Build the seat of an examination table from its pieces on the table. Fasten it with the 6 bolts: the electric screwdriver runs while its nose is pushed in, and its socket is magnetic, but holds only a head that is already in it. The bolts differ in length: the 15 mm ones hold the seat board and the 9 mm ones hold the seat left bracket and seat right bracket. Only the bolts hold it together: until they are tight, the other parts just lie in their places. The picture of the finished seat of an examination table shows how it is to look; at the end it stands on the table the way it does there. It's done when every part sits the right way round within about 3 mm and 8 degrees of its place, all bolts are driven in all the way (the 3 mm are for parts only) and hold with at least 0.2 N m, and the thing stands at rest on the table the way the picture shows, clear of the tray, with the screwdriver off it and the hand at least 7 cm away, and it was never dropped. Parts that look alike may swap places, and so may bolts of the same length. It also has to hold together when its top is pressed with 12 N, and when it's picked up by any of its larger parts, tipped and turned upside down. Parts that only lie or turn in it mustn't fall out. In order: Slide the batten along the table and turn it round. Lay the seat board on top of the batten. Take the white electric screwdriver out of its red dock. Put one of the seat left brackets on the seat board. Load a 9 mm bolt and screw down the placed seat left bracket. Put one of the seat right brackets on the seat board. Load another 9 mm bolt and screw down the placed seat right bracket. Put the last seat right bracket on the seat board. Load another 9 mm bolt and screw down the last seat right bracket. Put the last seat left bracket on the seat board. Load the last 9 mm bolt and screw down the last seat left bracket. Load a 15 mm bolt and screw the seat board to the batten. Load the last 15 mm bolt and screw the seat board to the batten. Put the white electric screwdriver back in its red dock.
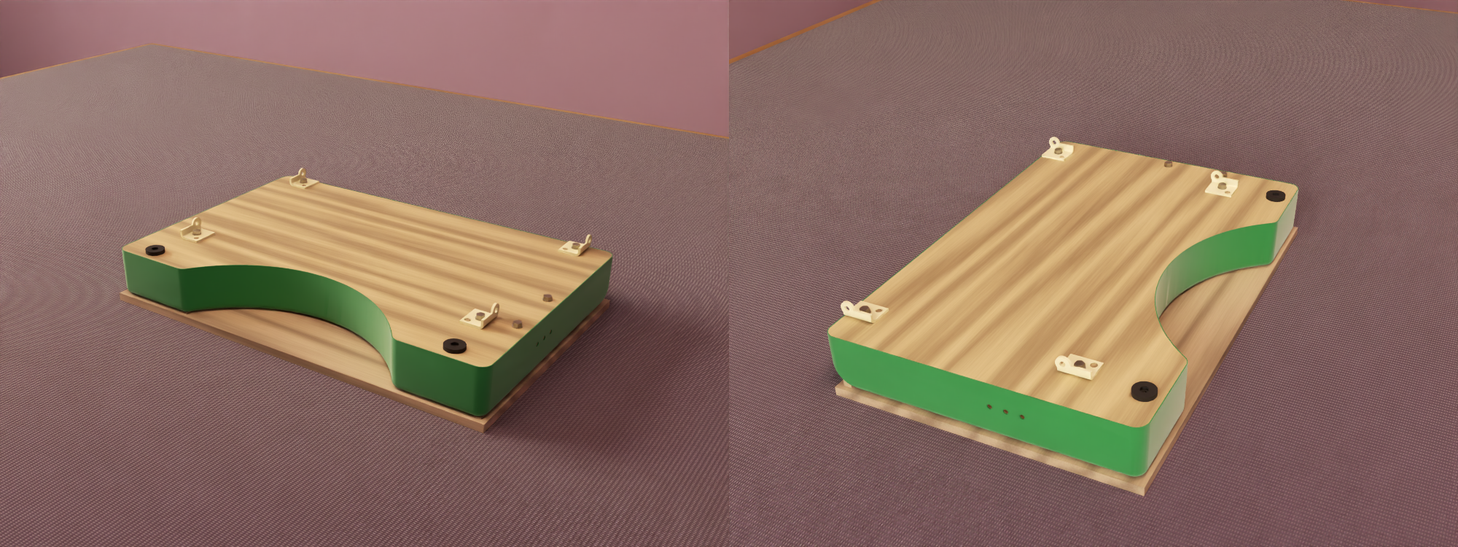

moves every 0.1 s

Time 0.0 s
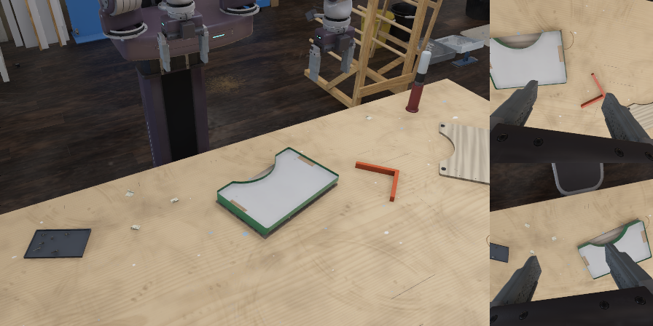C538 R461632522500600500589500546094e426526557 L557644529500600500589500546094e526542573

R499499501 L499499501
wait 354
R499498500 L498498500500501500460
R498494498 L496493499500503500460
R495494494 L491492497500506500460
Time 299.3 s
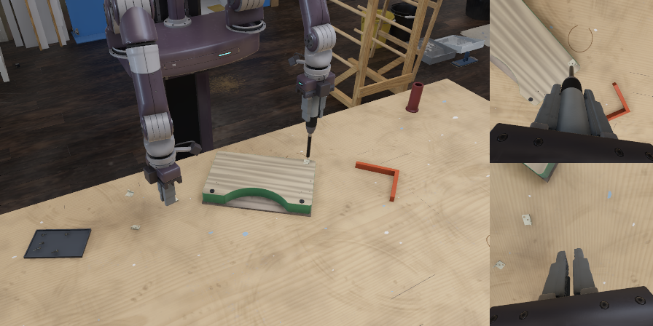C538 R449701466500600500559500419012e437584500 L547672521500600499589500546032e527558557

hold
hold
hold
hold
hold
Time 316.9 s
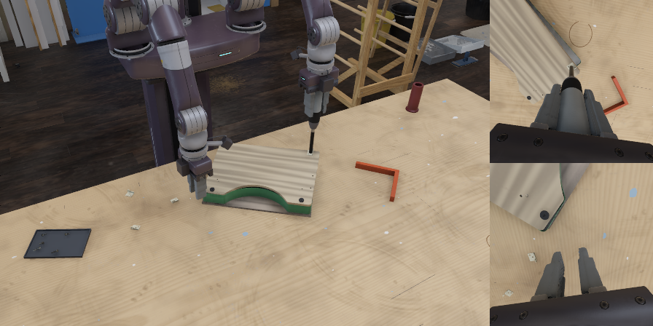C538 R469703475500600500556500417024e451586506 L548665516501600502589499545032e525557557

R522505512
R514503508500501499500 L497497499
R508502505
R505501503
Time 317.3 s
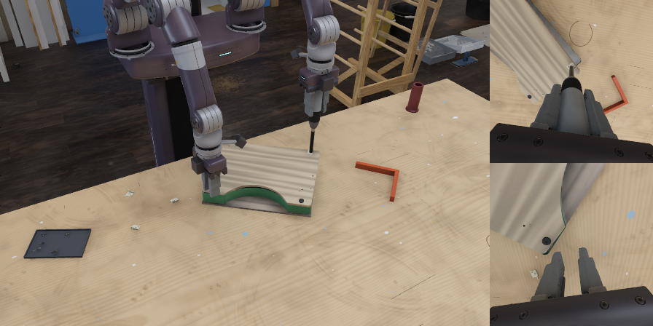C538 R476705479500600500555500417024e455588508 L548665516501600502589498545032e525556557

hold
hold
R499499500
hold
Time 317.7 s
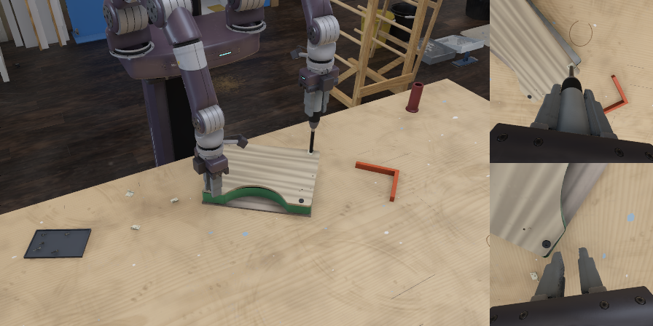C538 R477705479500600500555500417024e456588508 L548665516501600502589498545032e525556557

hold
hold
hold
hold
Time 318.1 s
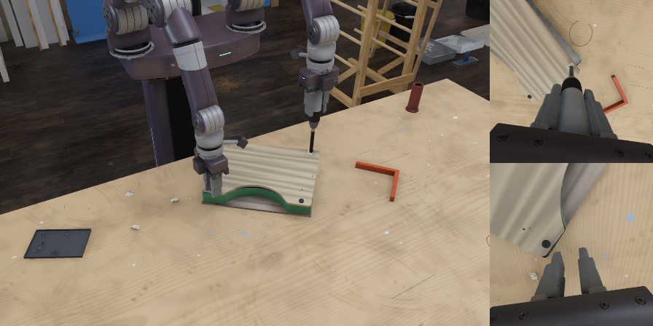C538 R477705479500600500555500417024e456588508 L548665516501600502589498545032e525556557

B496495500
B487484500
B476473500
B468464500
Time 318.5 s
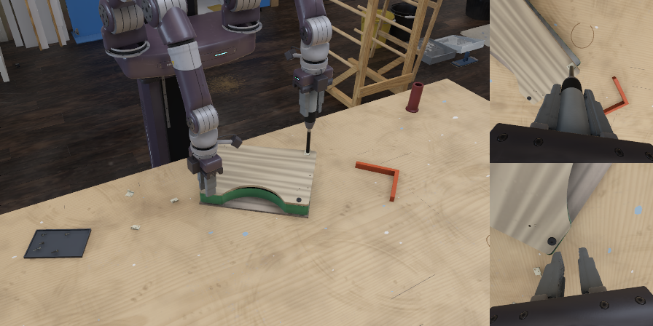C538 R471706481500600500556500417024e448588510 L542665517503600502589496546032e516556560

B466460499
B467461499
B472467500
R504501499500500501500 B480477500
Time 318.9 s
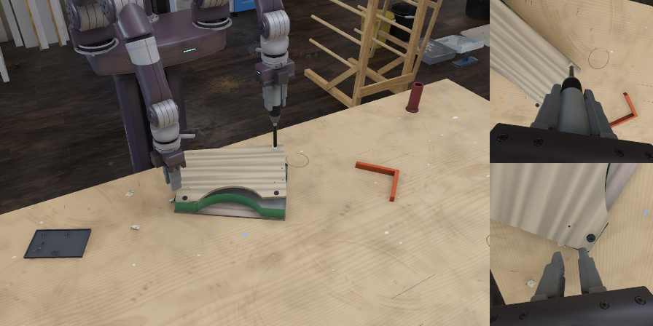C538 R447705486501600500555500417024e427588515 L518664522504600501589496545032e496556564

B491490500
hold
hold
hold
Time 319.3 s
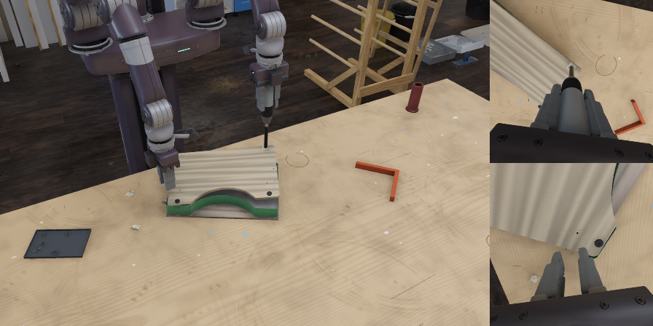C538 R446705487500600500555500417024e424588516 L515665523499600500589501546032e493557565

hold
hold
hold
hold
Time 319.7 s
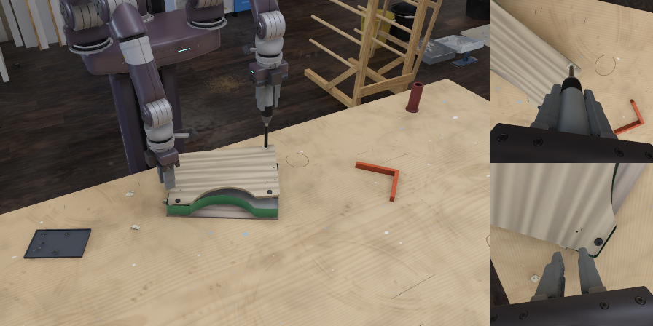C538 R445705487500600500555500417024e424588516 L515665523500600500589500545032e493556565

hold
hold
hold
hold
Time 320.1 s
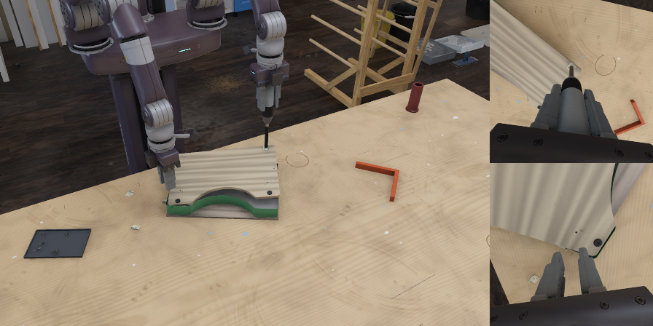C538 R445705487500600500555500417024e424588516 L515665523499600500589500545032e493556565

L499498501
hold
hold
hold
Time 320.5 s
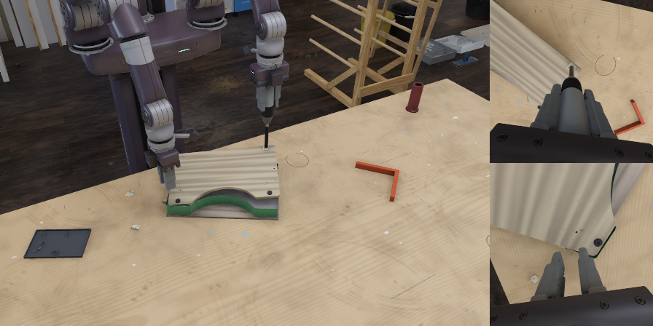C538 R445705487500600500555500417024e424588516 L515665523499600500589500545032e493556565

hold
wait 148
L499498499
L500499496
L501499494
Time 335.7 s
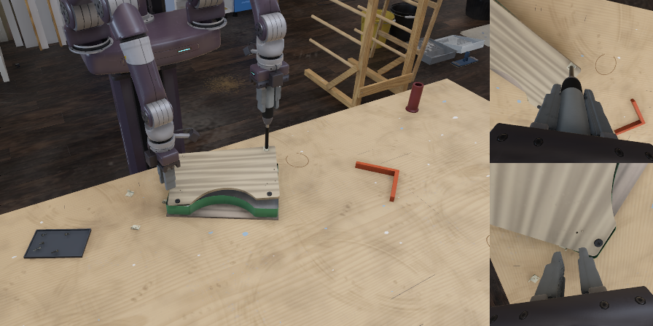C538 R445705487500600500555500417024e424588516 L515665522500600501589500545032e493557565

L501499494
L501498494
L500498494
L500499494
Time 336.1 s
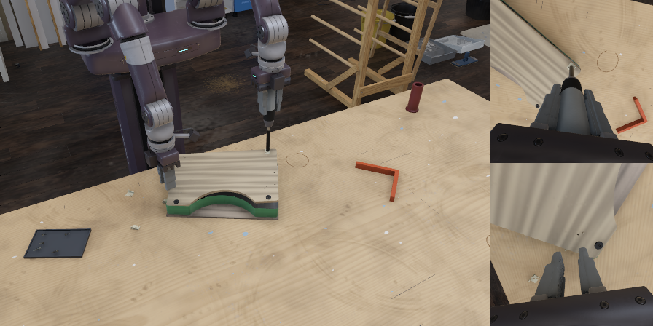C538 R445705487500600500555500417024e424588516 L516666519500600501589500545032e494559563

L500501495
L500502497
L500503498
L499504500
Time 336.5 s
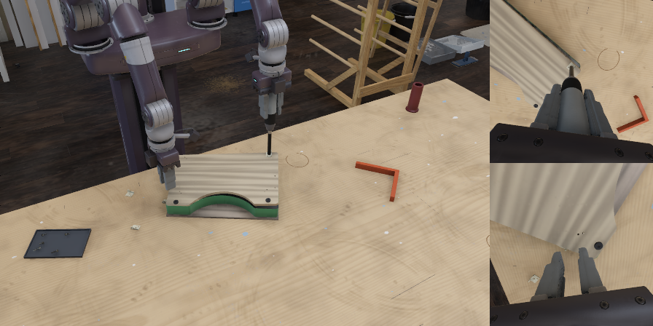C538 R445705487500600500555500417024e424588516 L517668517500600501589499545032e494561561

L499505501
L498505502
L498505501
L498504501
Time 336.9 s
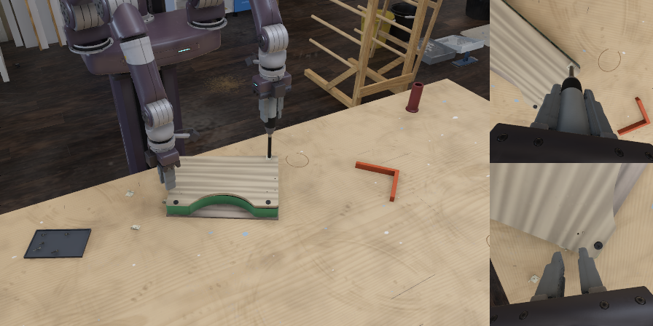C538 R445705487500600500555500417024e424588516 L517671518501600501589499545032e495562560

L498504501
L498503501
L498503501
L498501501
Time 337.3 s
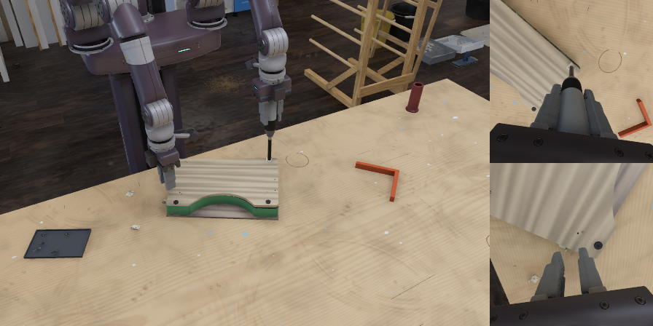C538 R445705487500600500555500417024e424588516 L517673518501600501589499545032e496564559

hold
L498498500
hold
hold
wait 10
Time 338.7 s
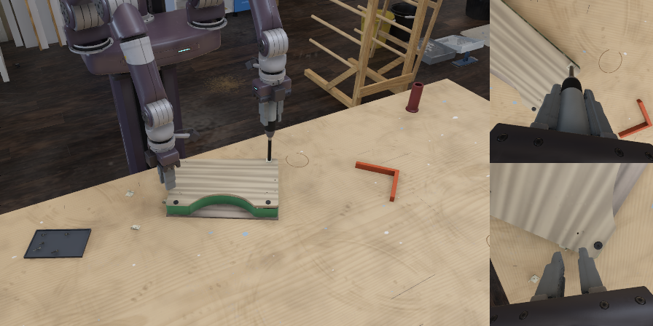C538 R445705487500600500555500417024e424588516 L517674518501600501589499545032e496564559

hold
hold
hold
hold
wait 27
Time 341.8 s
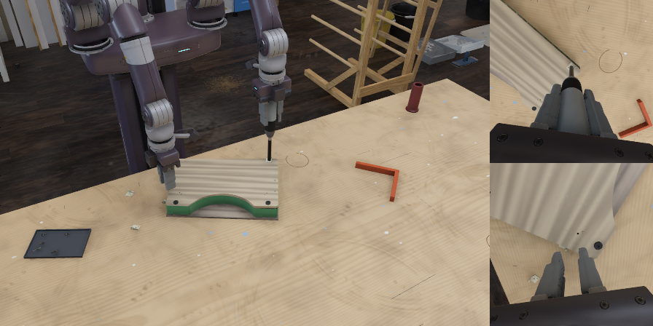C538 R445705487500600500555500417024e424588516 L517674518500600501589499545032e496564559

hold
hold
hold
hold
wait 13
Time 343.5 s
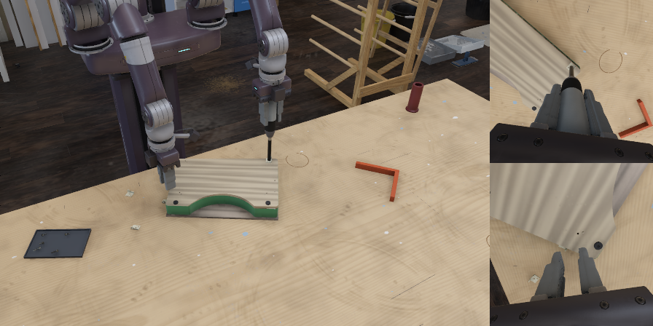C538 R445705487500600500555500417024e424588516 L517674518500600501589499545032e496564559

hold
hold
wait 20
L499498501
L499499502
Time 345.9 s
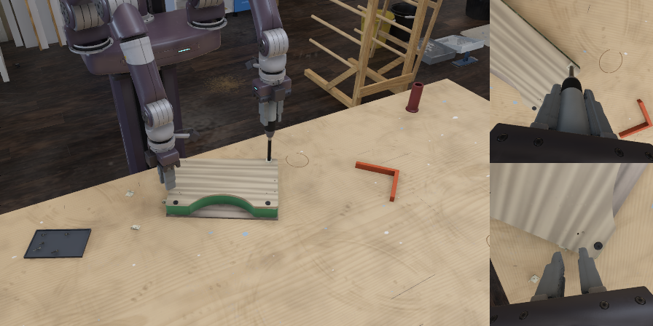C538 R445705487500600500555500417024e424588516 L517674518500600501589500545032e496564559

L499500502
L499500501
L499500501
L499500501
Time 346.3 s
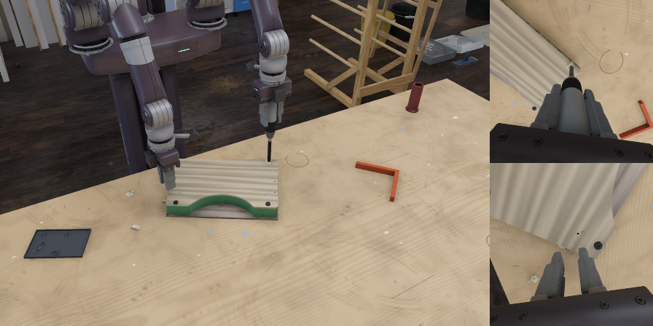C538 R445705487500600500555500417024e424588516 L517675518500600500589500545032e496565559

L499500501
L499500501
L500500501
hold
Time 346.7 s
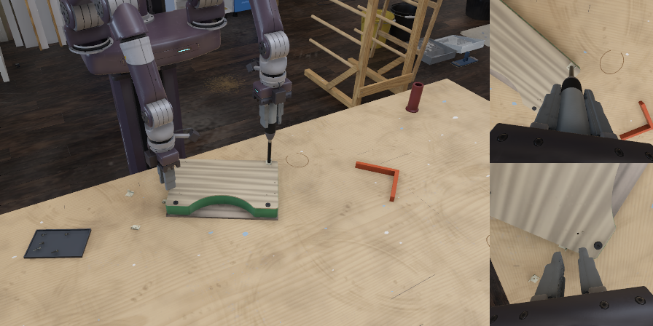C538 R445705487500600500555500417024e424588516 L517676518499600500589500545032e497565559

L500499500
L499499500
L499499500
L499499500
